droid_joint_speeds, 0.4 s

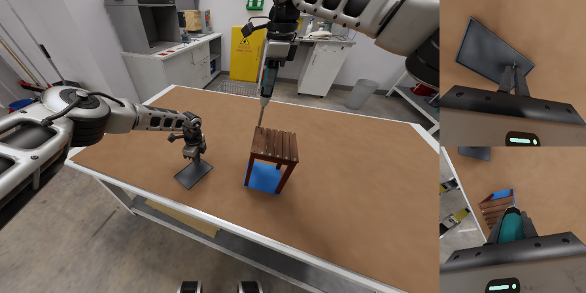R joints 109 19 -95 54 -76 101 -38, 564 -146 351, 1 0 -100, 96 -27 1, 34. L joints 88 9 -127 57 -69 58 115, 542 99 31, 0 0 -100, 96 -29 0, 9. Torso joints 414. Base. Head 0 44. Camera 122 0 531, 72 0 -70, 0 -100 0

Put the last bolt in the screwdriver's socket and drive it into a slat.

[-0.04, 0.01, -0.01, 0.03, -0.02, -0.04, 0.01, 0.99, -0.01, 0.00, 0.00, -0.01, 0.00, 0.00, -0.01, 0.91, 0.000, 0.000, 0.000, 0.000, 0.00, 0.00]
